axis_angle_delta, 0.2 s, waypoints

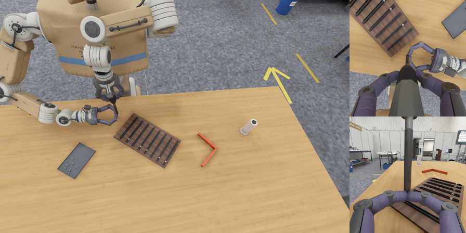R 316 24 851, 5 100 -4, 100 -5 -2, 0, tips 0 -8 129, 0 6 130. L 317 20 994, -3 0 -100, 20 -98 0, 23, tips 0 19 145, 0 -20 146. Base. Camera 785 117 1637, -46 21 -86, 20 97 12

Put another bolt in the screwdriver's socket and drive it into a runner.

right position: -0.1 0.0 0.2; thumb: 0.0 0.1 0.0; index: 0.0 -0.2 -0.1
left position: 0.0 0.0 0.1; gripper: 0.8; thumb: 0.0 -2.3 -1.1; index: 0.0 3.4 -1.6
base: 0.0 0.0 0.0
